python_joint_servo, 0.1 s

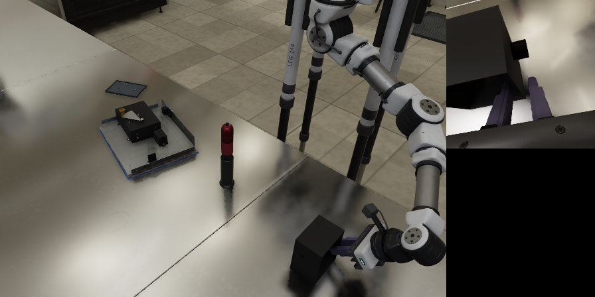R joints -73 72 92 60 63 97 112, 687 263 53, -12 -70 -70, -99 17 0, 22. Torso joints 673. Base. Camera 1323 340 856, -64 -42 -64, -55 83 0
arm.servo_j([-1.273, 1.265, 1.606, 1.050, 1.092, 1.695, 1.954])
arm.gripper.move(0.022)
torso.move(0.673)
base.move(0.000, 0.000, 0.000)

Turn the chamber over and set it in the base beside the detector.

arm.servo_j([-1.286, 1.242, 1.620, 1.092, 1.106, 1.663, 1.936])
